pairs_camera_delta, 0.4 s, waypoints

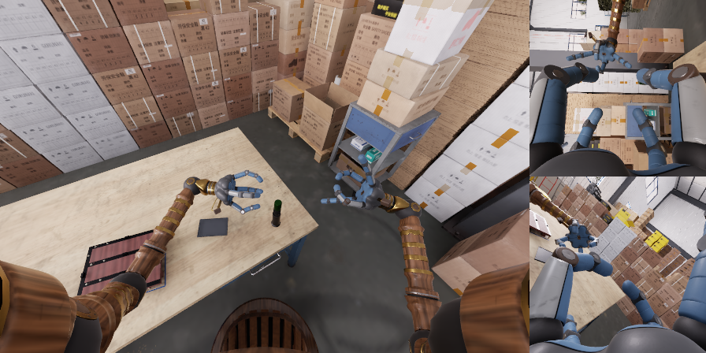R 271 19 733, -92 -38 7, 34 -72 60, 29, tips 0 -24 163, 146 0 157, 0 24 163, -146 0 157. L -30 70 811, 99 10 -8, -10 99 6, 90, tips 0 54 179, 55 0 179, 0 -55 179, -55 0 179. Base. Head 0 50. Camera 925, 0 -64 -77

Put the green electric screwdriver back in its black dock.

done
